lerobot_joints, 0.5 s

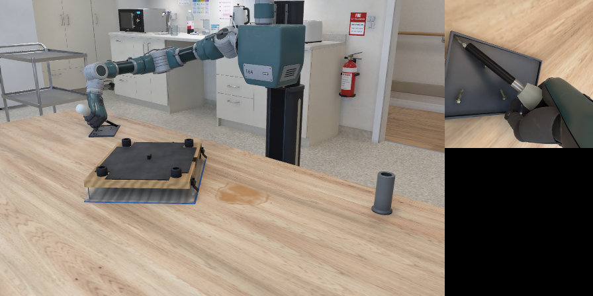R joints 42 68 -41 80 88 -70 -109, 556 -455 20, 48 -35 -80, -11 89 -45, 0, tips 35 64 103, 20 38 67, 6 36 67, -10 33 63, -22 32 60. Torso joints 591. Base. Camera 1321 997 472, -68 -66 -32, -69 72 -1
{"j1.pos": 42.0, "j2.pos": 68.4, "j3.pos": -41.3, "j4.pos": 79.8, "j5.pos": 87.9, "j6.pos": -69.7, "j7.pos": -109.1, "grip.pos": 0, "thumb_x.pos": 34.8, "thumb_y.pos": 63.9, "thumb_z.pos": 102.7, "index_x.pos": 20.1, "index_y.pos": 37.9, "index_z.pos": 67.0, "middle_x.pos": 5.5, "middle_y.pos": 36.4, "middle_z.pos": 67.2, "ring_x.pos": -9.8, "ring_y.pos": 32.8, "ring_z.pos": 62.8, "little_x.pos": -22.1, "little_y.pos": 31.6, "little_z.pos": 59.7, "t1.pos": 590.8, "forward.pos": 0.0, "left.pos": 0.0, "turn_left.pos": 0.0}

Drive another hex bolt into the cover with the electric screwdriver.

{"j1.pos": 40.8, "j2.pos": 70.7, "j3.pos": -43.4, "j4.pos": 87.3, "j5.pos": 76.4, "j6.pos": -65.6, "j7.pos": -98.2, "grip.pos": 0, "thumb_x.pos": 34.3, "thumb_y.pos": 64.7, "thumb_z.pos": 102.5, "index_x.pos": 21.1, "index_y.pos": 46.8, "index_z.pos": 57.9, "middle_x.pos": 5.4, "middle_y.pos": 44.3, "middle_z.pos": 60.9, "ring_x.pos": -11.1, "ring_y.pos": 41.8, "ring_z.pos": 55.6, "little_x.pos": -21.0, "little_y.pos": 39.6, "little_z.pos": 47.6, "t1.pos": 590.6, "forward.pos": -0.1, "left.pos": 0.0, "turn_left.pos": 0.0}
